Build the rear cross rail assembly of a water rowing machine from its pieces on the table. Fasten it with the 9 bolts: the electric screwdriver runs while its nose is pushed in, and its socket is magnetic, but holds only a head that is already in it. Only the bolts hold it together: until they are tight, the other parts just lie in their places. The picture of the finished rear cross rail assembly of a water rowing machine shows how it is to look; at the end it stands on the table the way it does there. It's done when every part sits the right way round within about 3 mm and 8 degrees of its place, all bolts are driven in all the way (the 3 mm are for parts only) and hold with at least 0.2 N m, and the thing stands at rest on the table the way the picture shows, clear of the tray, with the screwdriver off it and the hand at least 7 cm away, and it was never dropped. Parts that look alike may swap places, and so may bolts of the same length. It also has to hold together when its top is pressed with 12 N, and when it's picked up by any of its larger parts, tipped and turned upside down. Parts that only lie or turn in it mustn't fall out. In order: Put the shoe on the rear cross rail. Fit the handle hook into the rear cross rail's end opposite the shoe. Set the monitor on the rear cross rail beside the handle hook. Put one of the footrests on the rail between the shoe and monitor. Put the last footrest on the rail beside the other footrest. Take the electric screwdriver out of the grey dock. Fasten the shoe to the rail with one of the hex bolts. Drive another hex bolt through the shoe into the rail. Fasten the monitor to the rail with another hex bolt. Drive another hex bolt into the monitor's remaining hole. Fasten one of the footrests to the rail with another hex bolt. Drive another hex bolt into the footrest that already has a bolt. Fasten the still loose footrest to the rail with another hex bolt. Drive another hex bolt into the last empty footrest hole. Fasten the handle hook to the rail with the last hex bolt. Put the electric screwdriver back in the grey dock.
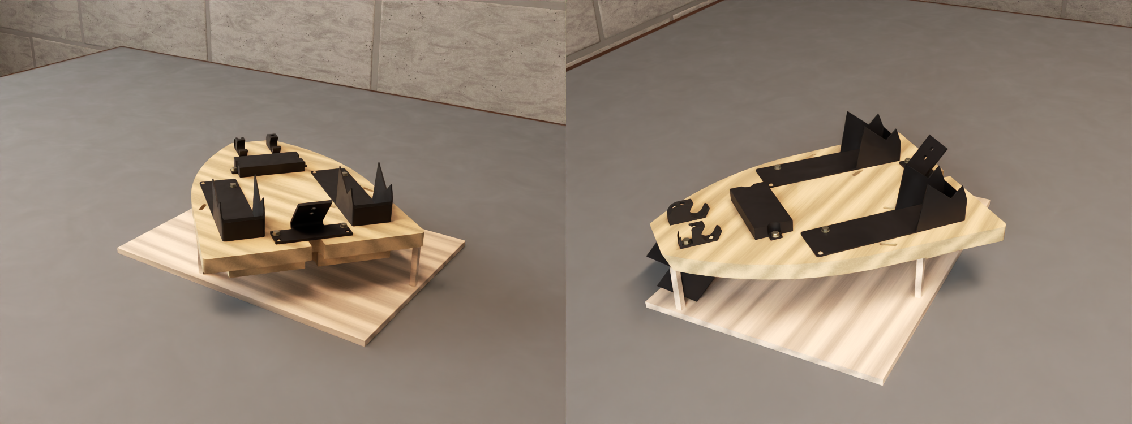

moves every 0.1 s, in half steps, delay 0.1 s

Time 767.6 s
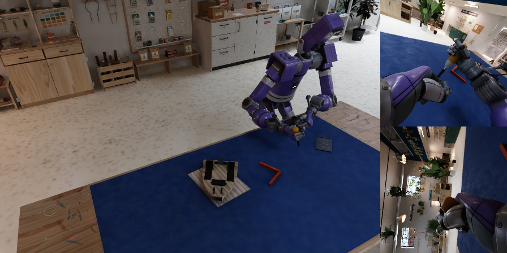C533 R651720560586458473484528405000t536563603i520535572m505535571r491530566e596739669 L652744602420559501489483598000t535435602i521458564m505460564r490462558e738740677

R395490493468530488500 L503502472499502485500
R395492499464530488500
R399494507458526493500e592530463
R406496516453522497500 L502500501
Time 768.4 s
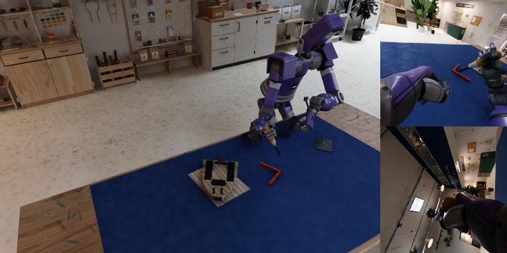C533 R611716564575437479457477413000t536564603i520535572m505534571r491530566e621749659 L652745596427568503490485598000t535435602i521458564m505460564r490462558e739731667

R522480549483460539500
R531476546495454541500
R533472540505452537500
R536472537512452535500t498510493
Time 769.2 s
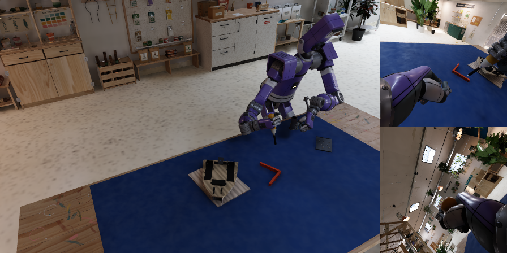C533 R622708583591476535527469409000t536564602i520535571m506534570r491531566e598737656 L652745596427568503490485598000t535435602i521458564m505460564r490462558e740731667

R536484524517468525500i502508484
R523490518510480516500
R515494511505486510500
R511494510503490509500
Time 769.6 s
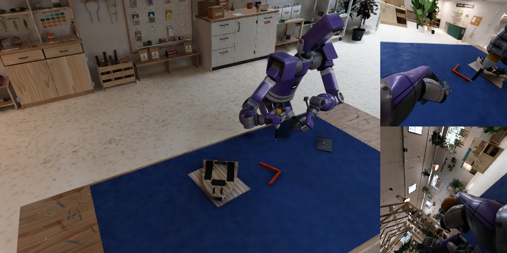C533 R629705589584485553551487415000t536564602i520535572m505534570r491531566e592731655 L652745596427568503490485598000t535435602i521458564m505460564r490462558e740731667

R506494506502494507500
hold
hold
Rm500509487
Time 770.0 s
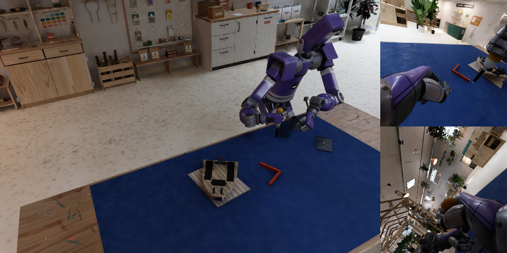C533 R631705591581487557556491418000t536564602i520535572m505534570r491531566e591730654 L652745596427568503490485598000t535435602i521458564m505460564r490462558e740731667

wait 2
B500499500
B500497500
Rr500510487 B500493500
B500489500
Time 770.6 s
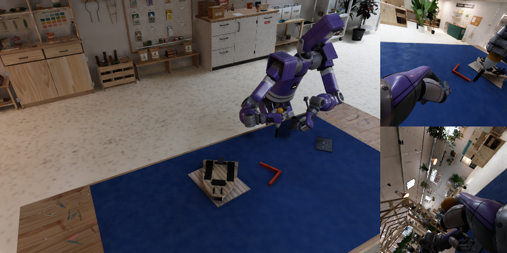C533 R630705590582487556556491417000t536564602i520535572m505534571r491531566e590730654 L652745596427568503490485598000t535435602i521458564m505460564r490462558e739731667

B500485500
B500482500
Rm501509487 B500479500
B500475500
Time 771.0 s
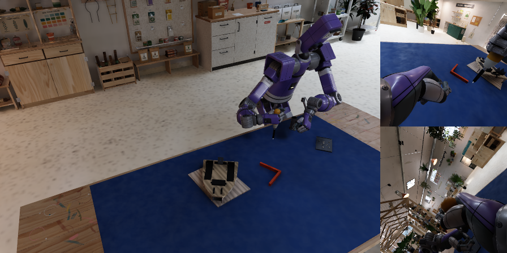C533 R624705587582487556556491417000t536564602i520535572m505534571r491531566e583730651 L645745593427568503490485598000t535435602i521458564m505460564r490462558e732731663

B500472501
R498500499r499510487 B500470501
Ri502508485 B500467500
B499466500
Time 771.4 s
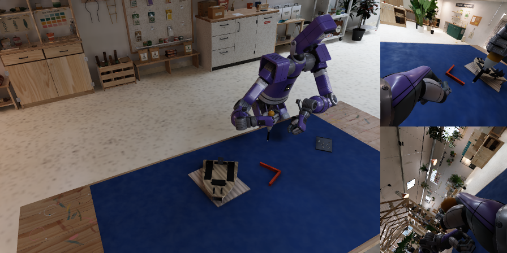C533 R615705583581487557556491418000t536564602i520535572m506534571r491531566e575730647 L636745589427568503490485598000t535435602i521458564m505460564r490462558e724731660

B499463500
Rt498509494 B500462500
Rm500509487 B500461500
B500461501
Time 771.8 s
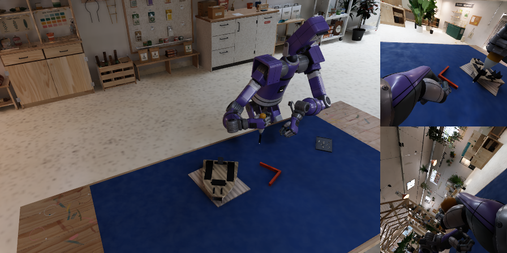C533 R601705577581487557556491418000t536564602i520535572m506534571r491531566e561730640 L623745583427568503490485598000t535435602i521458564m505460564r490462558e710731653

B500460501
B500459500
B500460500
B500460500
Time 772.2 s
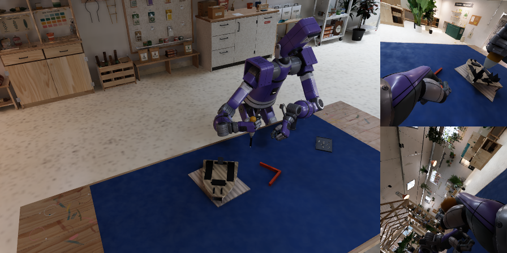C533 R587705569581487557556491418000t536564602i520535572m506534571r491531566e546730633 L608745575427568503490485598000t535435602i521458564m505460564r490462558e695731646

B500461501
B499463501
B499465500
B500466500
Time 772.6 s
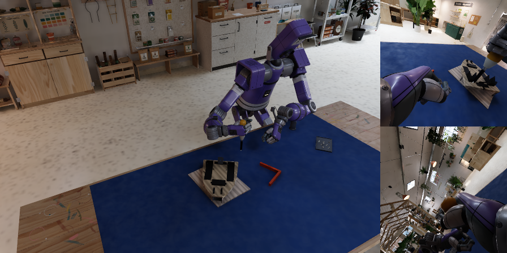C533 R572705562581487557556491418000t536564602i520535572m506534571r491531566e532730626 L593745568427568503490485598000t535435602i521458564m505460564r490462558e681731639

Rm500509486r499510486 B500469500
B500472500
B500475500
B500477500
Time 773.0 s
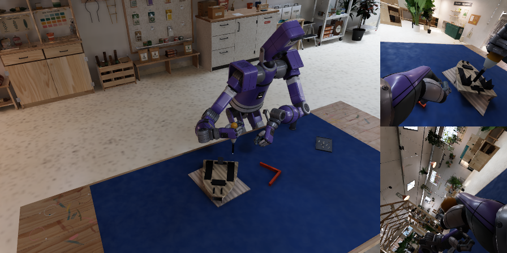C533 R559705556581487557556491418000t536564602i520535572m505534571r491531566e518730619 L580745562427568503490485598000t535435602i521458564m505460564r490462558e667731632

B500480501
B500484500
B500489500
B500493500
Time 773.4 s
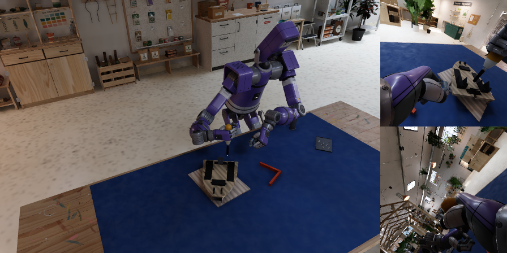C533 R553705552581487557556491418000t536564602i520535572m505534571r491531566e512730616 L574745558427568503490485598000t535435602i521458564m505460564r490462558e661731630

B500496500
hold
hold
hold
